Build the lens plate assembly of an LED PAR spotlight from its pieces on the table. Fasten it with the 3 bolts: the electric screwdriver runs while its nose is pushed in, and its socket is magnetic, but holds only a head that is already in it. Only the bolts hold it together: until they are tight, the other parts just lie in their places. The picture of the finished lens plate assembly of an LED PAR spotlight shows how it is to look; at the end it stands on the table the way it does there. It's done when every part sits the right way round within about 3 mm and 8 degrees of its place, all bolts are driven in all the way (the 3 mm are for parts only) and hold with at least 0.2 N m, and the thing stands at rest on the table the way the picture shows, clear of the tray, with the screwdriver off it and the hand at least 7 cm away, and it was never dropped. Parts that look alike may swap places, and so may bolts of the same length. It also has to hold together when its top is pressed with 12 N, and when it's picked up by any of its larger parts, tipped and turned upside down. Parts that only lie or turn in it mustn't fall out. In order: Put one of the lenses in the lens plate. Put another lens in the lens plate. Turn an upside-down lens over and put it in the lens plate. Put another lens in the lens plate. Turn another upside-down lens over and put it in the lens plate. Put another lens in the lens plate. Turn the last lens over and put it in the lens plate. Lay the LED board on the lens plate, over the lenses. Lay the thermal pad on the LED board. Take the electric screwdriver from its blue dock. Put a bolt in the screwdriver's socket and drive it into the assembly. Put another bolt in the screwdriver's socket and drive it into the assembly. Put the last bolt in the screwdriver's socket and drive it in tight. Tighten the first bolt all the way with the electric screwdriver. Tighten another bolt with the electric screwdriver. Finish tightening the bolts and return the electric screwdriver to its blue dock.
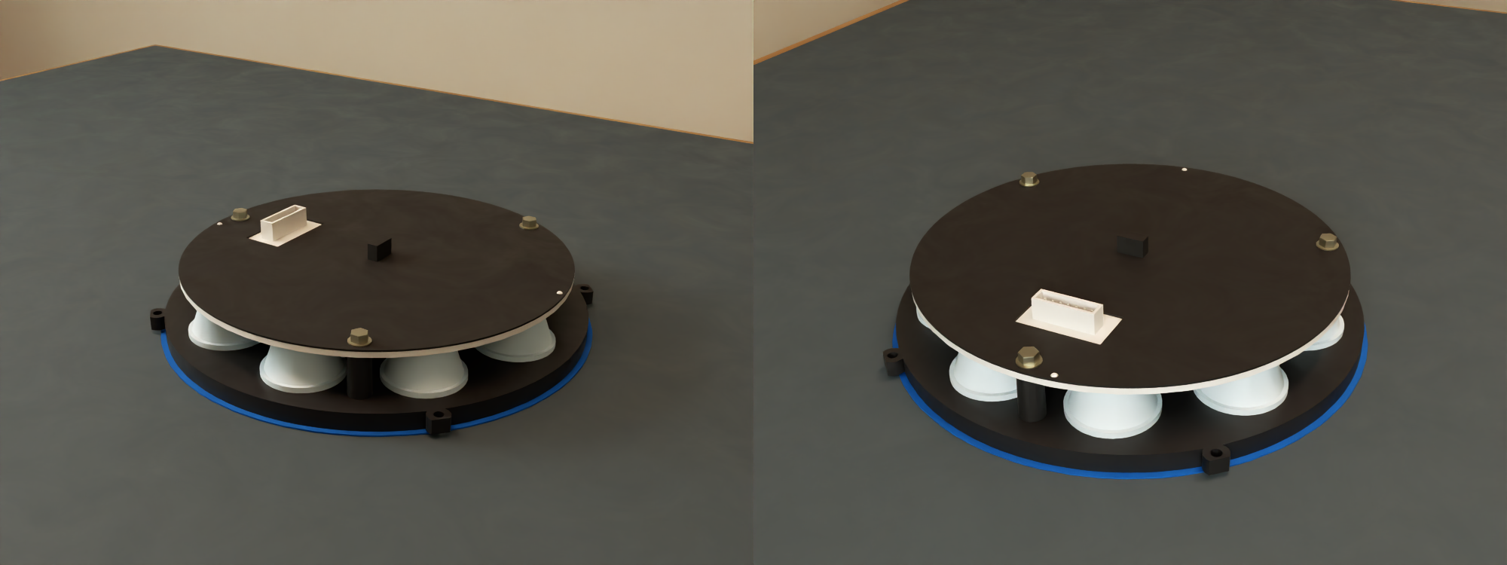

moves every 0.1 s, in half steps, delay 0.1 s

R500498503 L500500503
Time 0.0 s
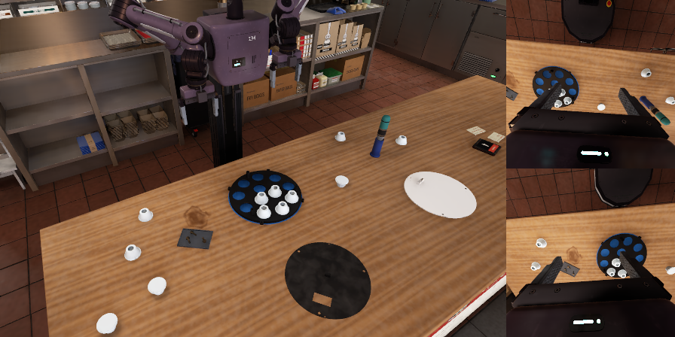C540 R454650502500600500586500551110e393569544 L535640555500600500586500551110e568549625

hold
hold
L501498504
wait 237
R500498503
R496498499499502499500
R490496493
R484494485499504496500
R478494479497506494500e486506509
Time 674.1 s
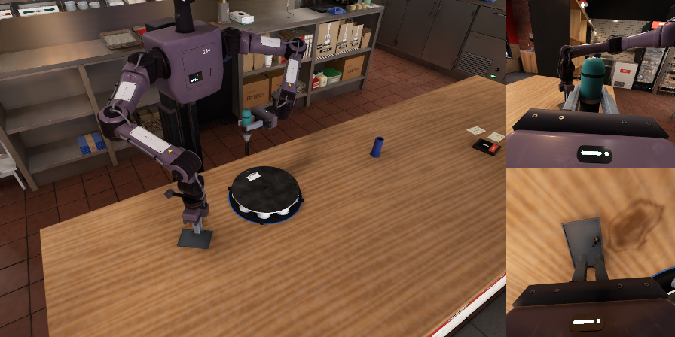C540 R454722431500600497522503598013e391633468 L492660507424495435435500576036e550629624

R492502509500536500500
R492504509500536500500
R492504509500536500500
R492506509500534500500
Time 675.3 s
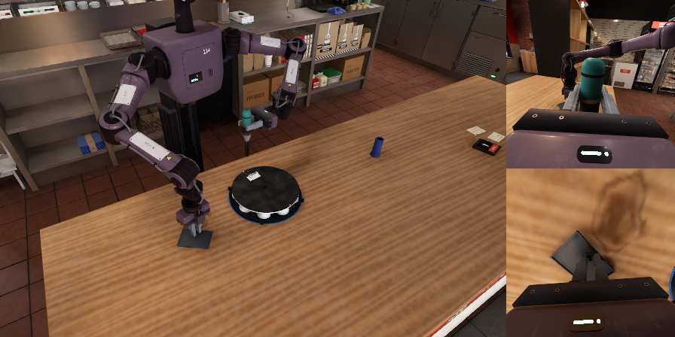C540 R450730434498600497568503573013e390638469 L492660507424495435435500576036e550629624

R499498501500500500487
hold
R500498503
hold
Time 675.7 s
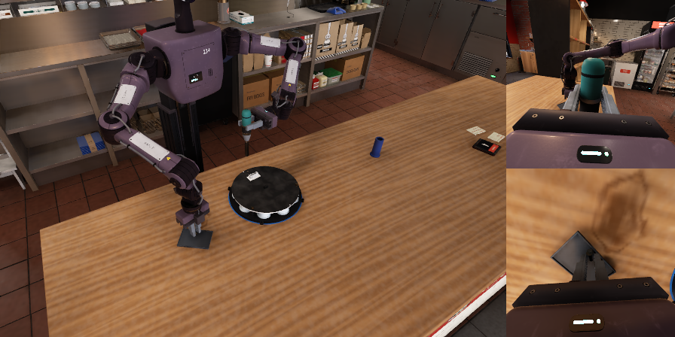C540 R450730434498600497568503573013e390638469 L492660507424495435435500576036e550629624

hold
hold
hold
hold
hold
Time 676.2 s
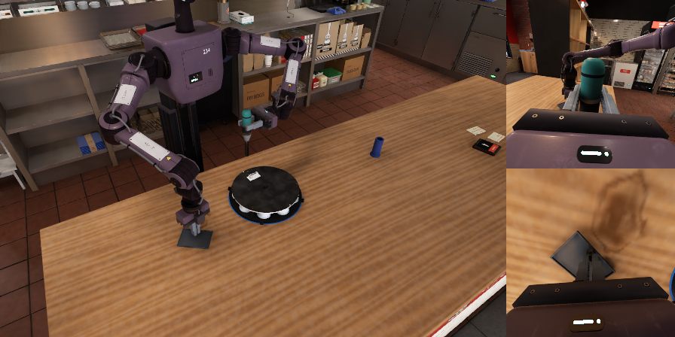C540 R450730434498600497568503573005e390638469 L492660507424495435435500576036e550629624

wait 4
R500498500
R499496496
R500496494
R501498496
R500500497
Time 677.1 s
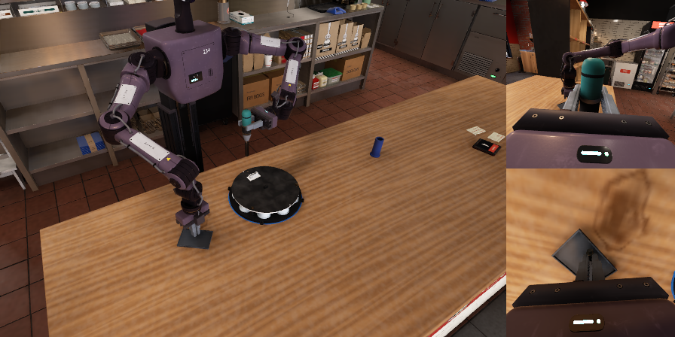C540 R450730433498600497568503573005e390638469 L492660507424495435435500576036e550629624

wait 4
R499498504500500500514
R499498504500500500507
hold
hold
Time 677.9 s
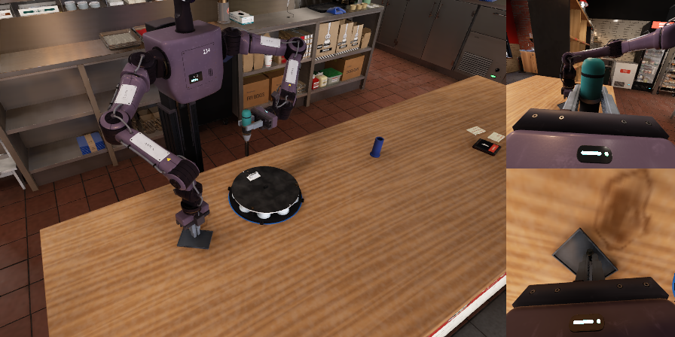C540 R450730432498600497568503573005e391638469 L492660507424495435435500576036e550629624

hold
hold
hold
R499502501
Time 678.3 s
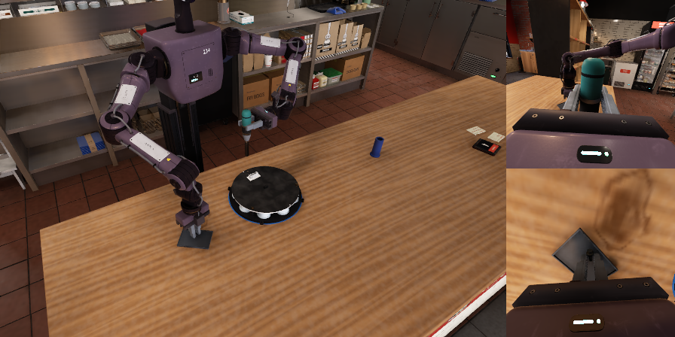C540 R450730432498600498568503573012e391638469 L492660507424495435435500576036e550629624

R497506500497500500488
hold
R499500501500500500500
hold
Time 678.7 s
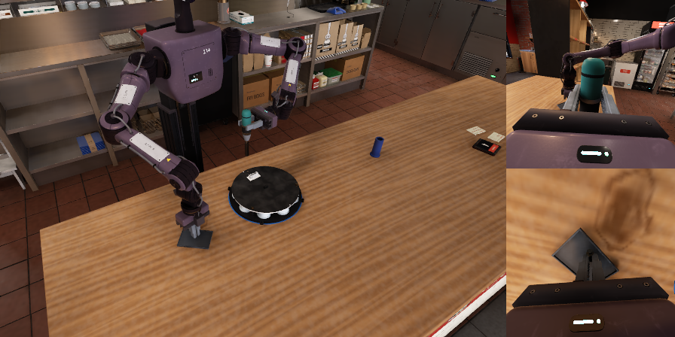C540 R450731432498600496568504573005e391638469 L492660507424495435435500576036e550629624

hold
hold
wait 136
R499486504
R500468506500498500500e500482497
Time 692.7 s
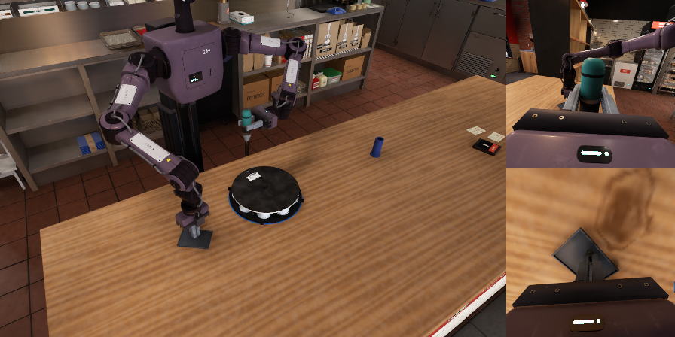C540 R450731432498600497568503573005e391638469 L492660507424495435435500576036e550629624

R503452511494488497500
R506450517489478497500 L499496504
R509462522486470497500
R515474525486466495500
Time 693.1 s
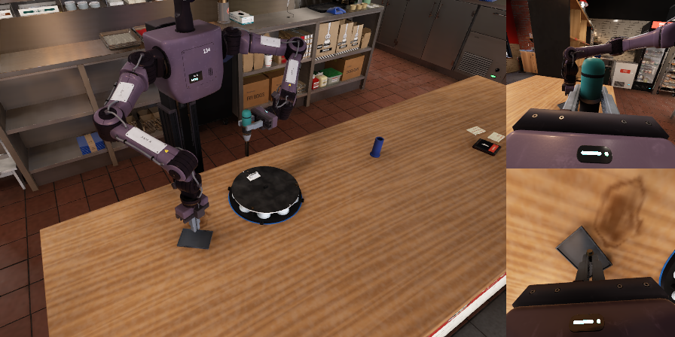C540 R451722434500600492562506579005e386634469 L492660507424495435435500576036e550628624

R515480525486466495500
R515482525484466496500 L500496503
R513484527484466496500
R513484527484468496500
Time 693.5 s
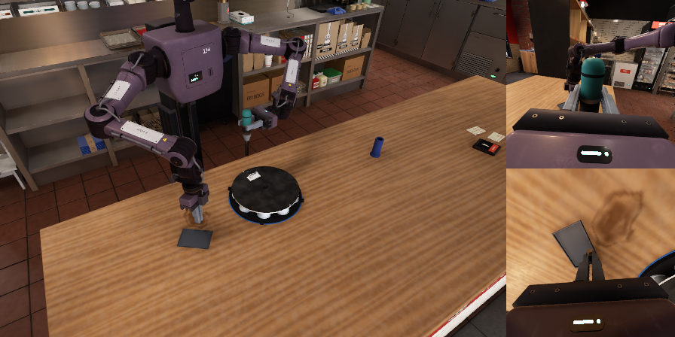C540 R454718439506598482540514591005e380632470 L492660507424495435435500576036e550628624

R513484527483468495500 L500496503
R513484527483466495500
R513486527484466496500 L500498503500498500500
R515486528483468497500
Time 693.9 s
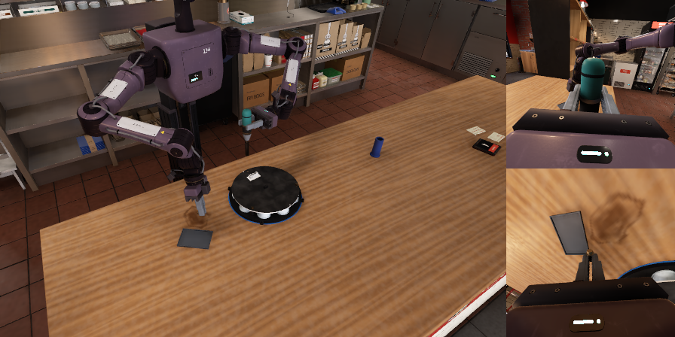C540 R457714444516595472516525595005e375631471 L493660507424495435435500576036e550628625

R515486528482468499500 L500500506
R515486528480468498500
R515486528482468496500
R515486528482468499500 L500498503
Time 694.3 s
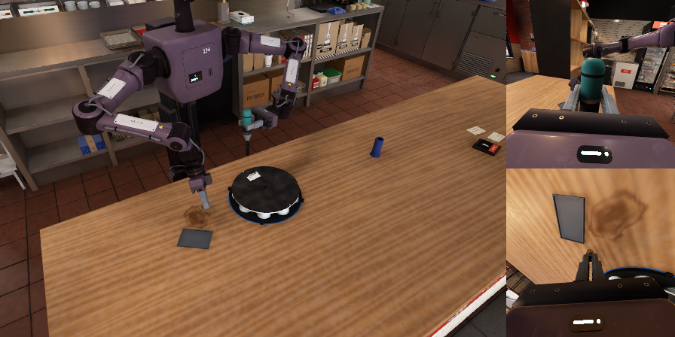C540 R461712450525590465493538592005e371630472 L493660507425496434434500575036e550628625

R515488528482468499500 L500500503
R515488528480468498500
R515488528479468499500 L499500501
R513490529479470499500e490494504
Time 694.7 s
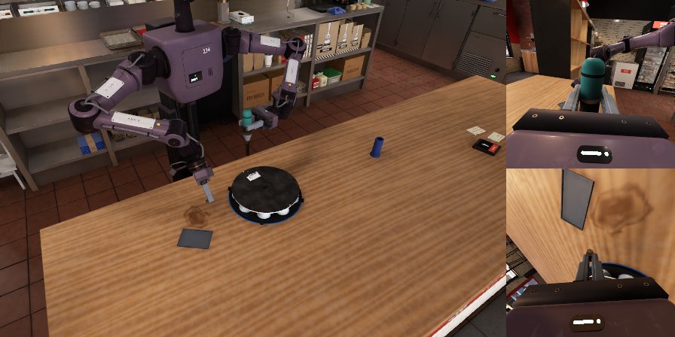C540 R464709456535584459472551581005e367629474 L493661507425496434434500575036e550628625

R513490529479470499500 L500500503
R516488529477470498500 L499500504
R515492531477470500500 L497500503
R513492529477470500500
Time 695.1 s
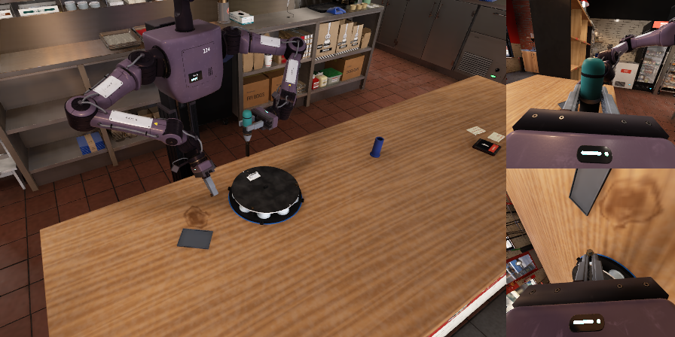C540 R468707462545577455455563563005e363629475 L493661507425496434434500575036e550628625

R515492531476470499500 L500500503
R515492531476470499500
R515492528475472500500 L499500504
R515494531475472500500 L497500503
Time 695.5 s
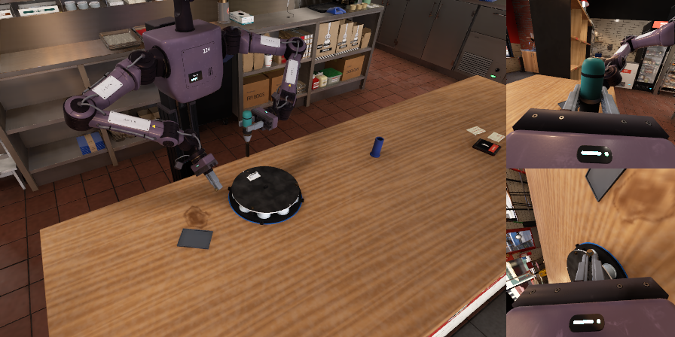C540 R471706468555569454443572539005e361629476 L493662507425496434434500575036e550629625

R515494531475472500500 L499500501
R515494531473472499500 L499500501
R515494531473472499500
R515496531472474501500 L500500503
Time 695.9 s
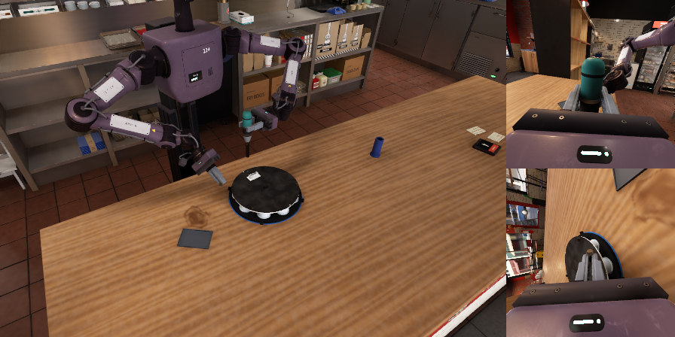C540 R475705474564561454436576512005e361632477 L493662507425496434434500575036e550629625

R515496531472474501500
R515496531472474501500
R515496531470474499500e525518494 L499498501
R513498532470476499500 L499500501
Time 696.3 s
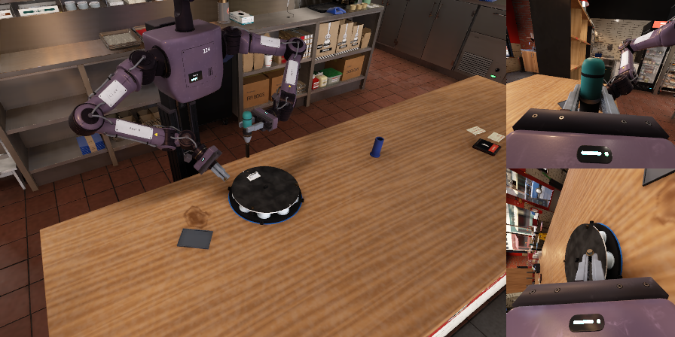C540 R478704481573552456436575483005e364636476 L493663507425496434434500575036e550629624

R513498532470476499500
R513500532470476499500
R513500532470476499500 L497498503
R515502534469478501500 L497500503
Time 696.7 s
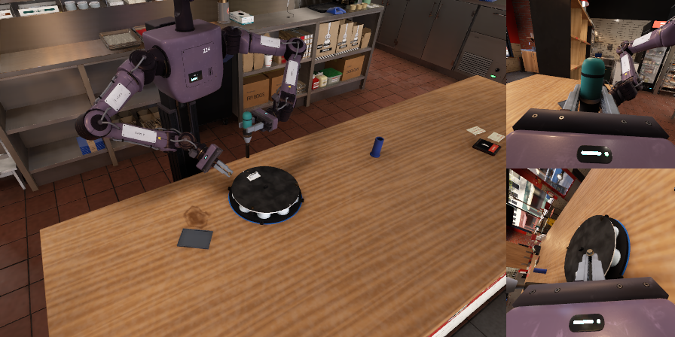C540 R481704488581543460442568456005e369640475 L493663507425496434434500575036e550629624

R513502532469478501500
R513502532470478499500
R511502532470478499500 L500498503
R511502532469478498500
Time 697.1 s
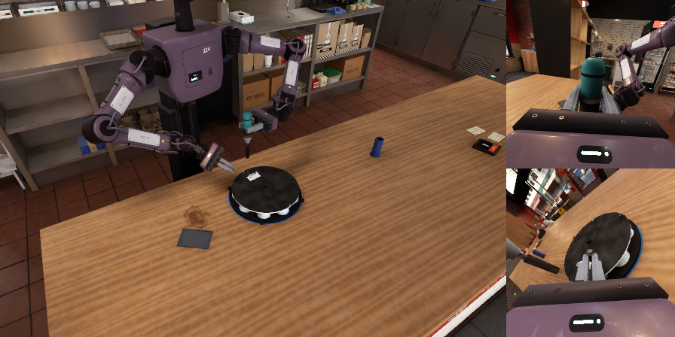C540 R485705494587534466452555432005e374645476 L493663507425496434434500575036e550629624

R513504532469480498500e528516497
R513504532469480498500 L499500501
R512504531469480498500e511520505
R511506532469480498500
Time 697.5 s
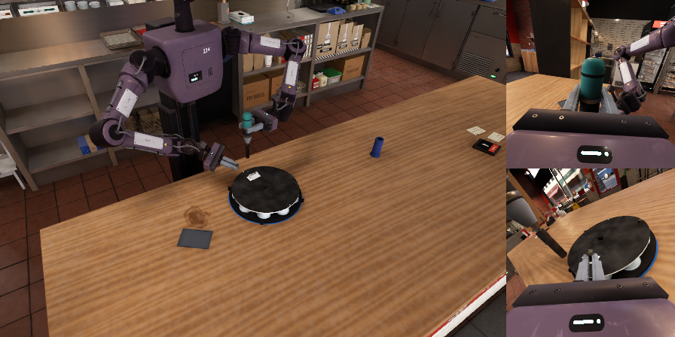C540 R488706501593526473465537414005e379648475 L493664507425496434434500575036e550630624

R509504531467480496500
R512504531467480496500
R519508527470482499500
R527512524473484499500 L499500501
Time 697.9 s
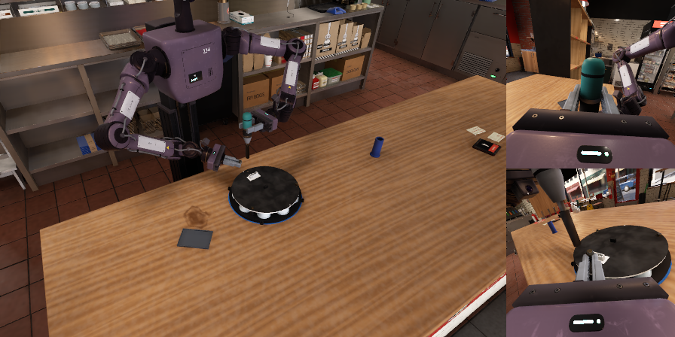C540 R490708508597518482479515403005e382652477 L493664507425496434434500575036e550630624

R531512514483490497500
R531510505493496499500
R518504501
R506500500
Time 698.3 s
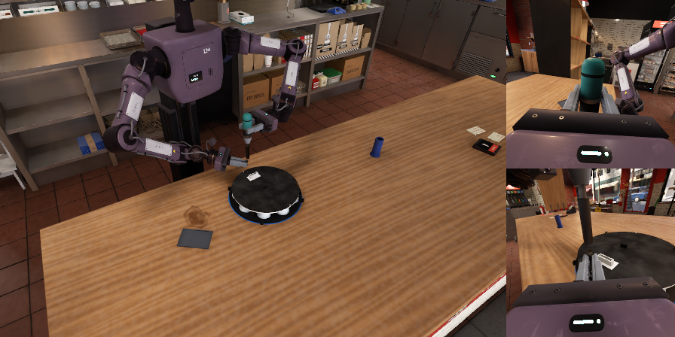C540 R497711511598515488487501401005e388655477 L493664507425496434434500575036e550630624

hold
hold
hold
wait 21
R499494501
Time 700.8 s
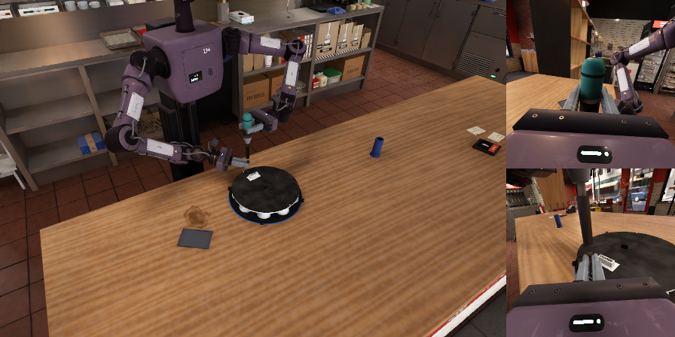C540 R498711510598516488487501401005e388655477 L493664507425496434434500575036e550630624

R499486501
R499484501
R499488501
R499488501
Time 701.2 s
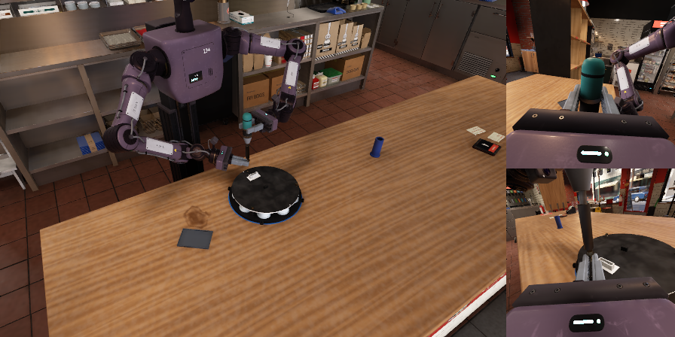C540 R498708510598516488487501401005e388654477 L493664507425496434434500575036e550630624

R499490501
R499492501
R499494501
R499494501
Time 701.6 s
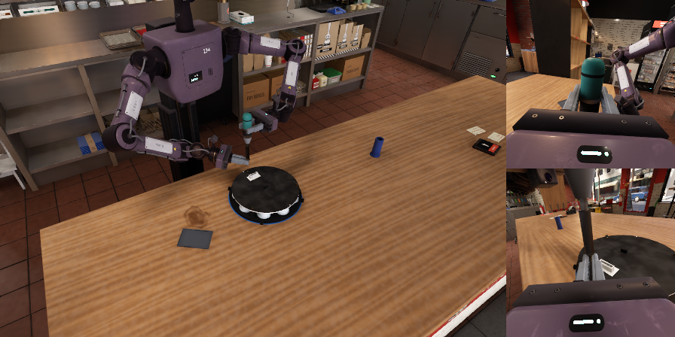C540 R498707510598516487487501401005e387653476 L493664507425495434434500575036e550630624

hold
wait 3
R499494501
R499490501
R499486499
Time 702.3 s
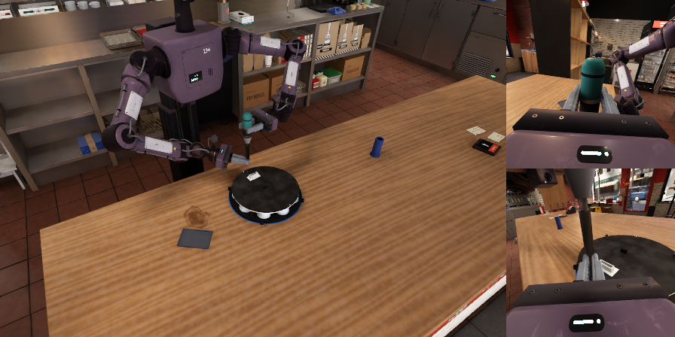C540 R498707510598516487487501401005e387653476 L493664507425495434434500575036e550630624

R499484499
R499484501
hold
hold
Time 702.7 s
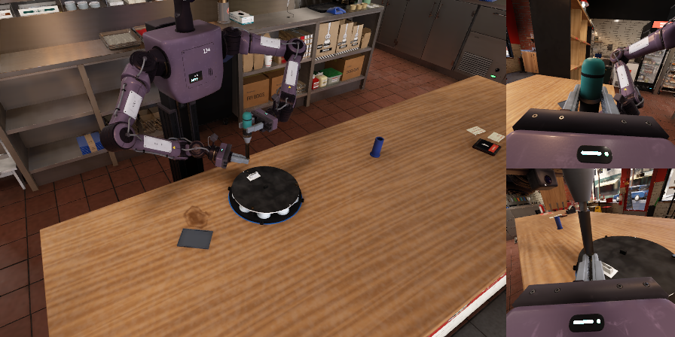C540 R498705510598517487487501401005e386652476 L493663507425495434434500575036e550630624

hold
R500494500
R499494501500500503500
R497496500500500508500
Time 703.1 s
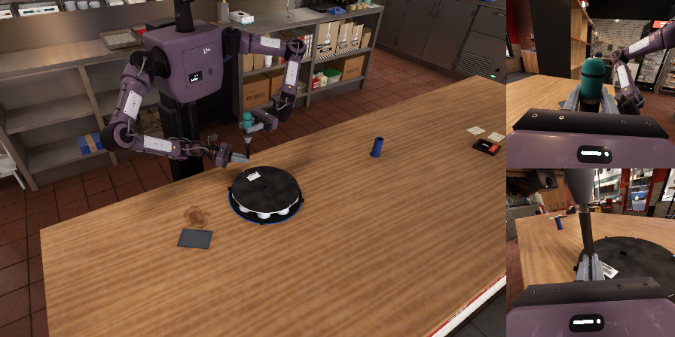C540 R498705510598517487487501401005e386652476 L493663507425495434434500575036e550630624

R496498501500498508500
R497502500500500506500
R499500501500500503500
hold
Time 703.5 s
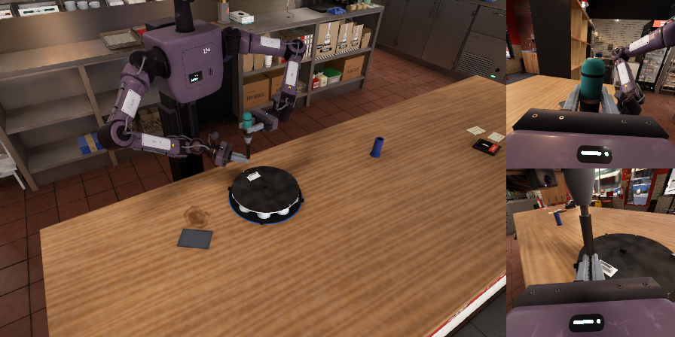C540 R498705510597523488487501401004e385650475 L493664507425495434434501575036e550630624

hold
hold
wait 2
R500500500500500500514
R500500500500500500512
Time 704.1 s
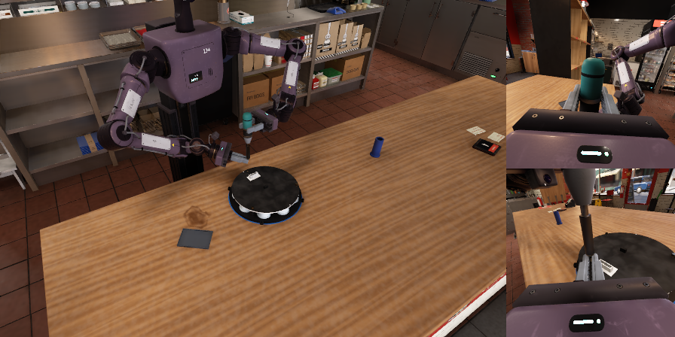C540 R498705510596523488488501401004e385649474 L493664507425495434434501575036e550630624

R497500500500502500521
R489502503
R477506506500500500524
R461512506
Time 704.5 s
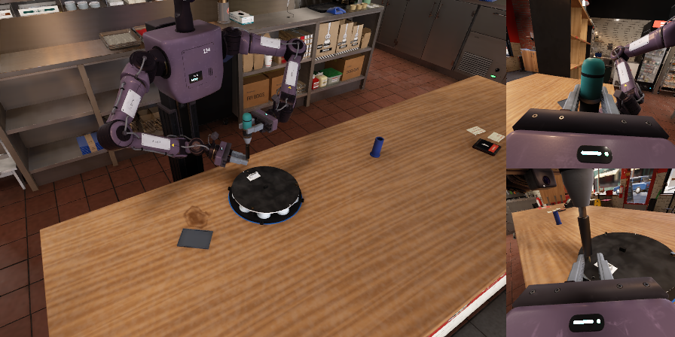C540 R496705510596523488487501401031e384650475 L493665507425496434434499575036e550630624

R452514507500500500512 L499496501
R458512506 L496506501
R470508505 L496518501
R483504503 L497532503
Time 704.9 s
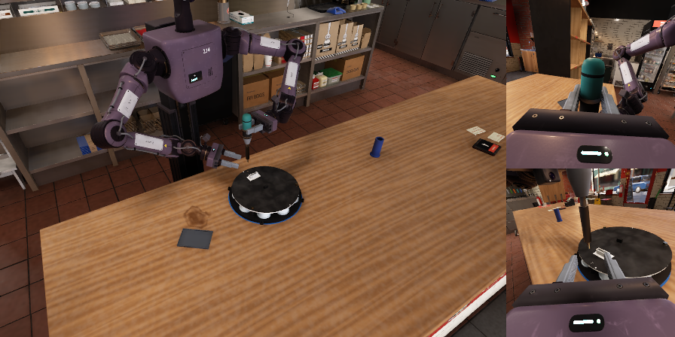C540 R488708511596524488487501401050e379649476 L492666507425496434434500575036e550630624

L497542503
L499538501
L499524501
L499510501
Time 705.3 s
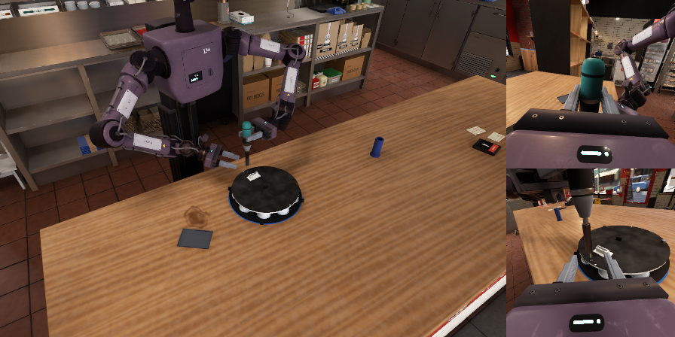C540 R486709511596524488487501401050e378649476 L493674507425495434434500575036e549635622

hold
hold
hold
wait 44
L499502501
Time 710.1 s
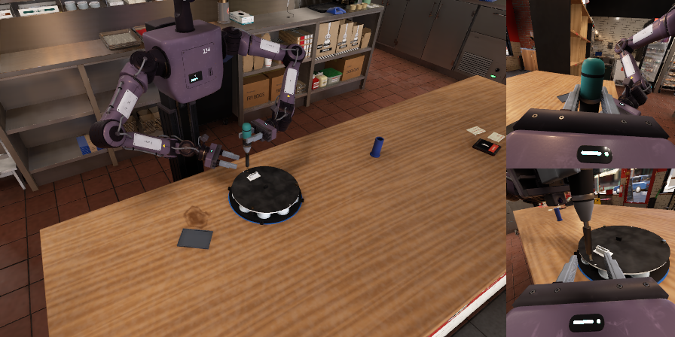C540 R486709511596524488487501401050e378649476 L492675507425496434434500575036e549635621

L500506497
L500506497
L499504499
L497504503
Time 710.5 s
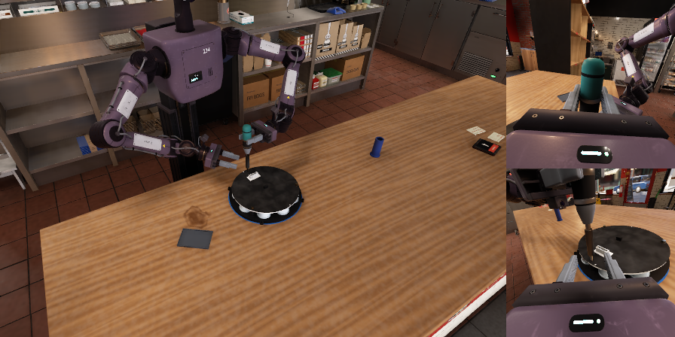C540 R486709511596524488487501401050e378649476 L493677507425495434434500575036e549636620

L497504503
hold
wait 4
L500498503
L501502504
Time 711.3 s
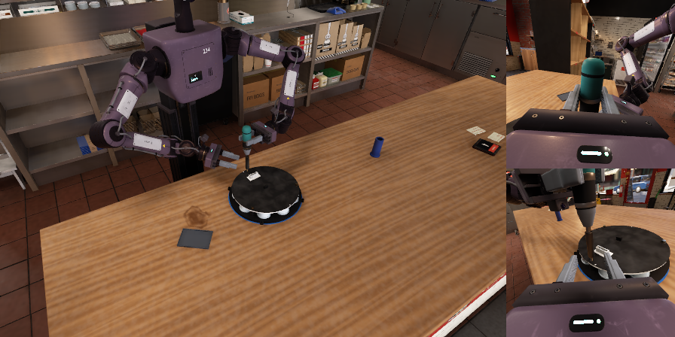C540 R486709511596524488487501401050e378649476 L492678507425496434434500575036e549637620

L501506504
L500506503
L499504501e498498490
Re497500503 L499502501
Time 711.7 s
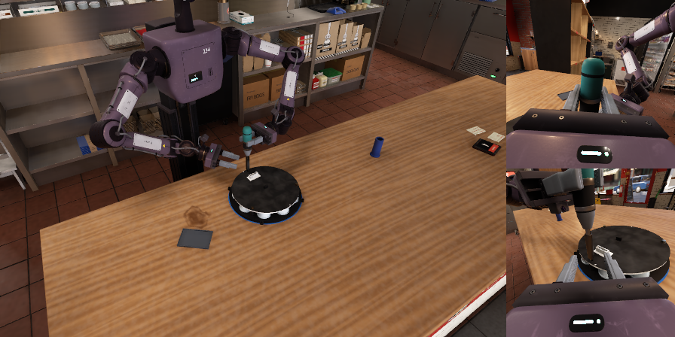C540 R486709511596524488487501401050e378649476 L493679507425495434434500575036e549638620

hold
R499498501 L497500503
hold
hold
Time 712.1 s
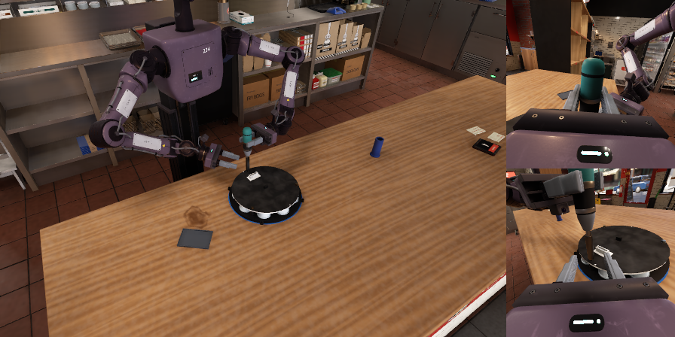C540 R486709511596524488487501401050e377649476 L493680507425495434434500575036e548637619

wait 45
L499500501
L499502501
L499506501
L499508501
hold
L499506501
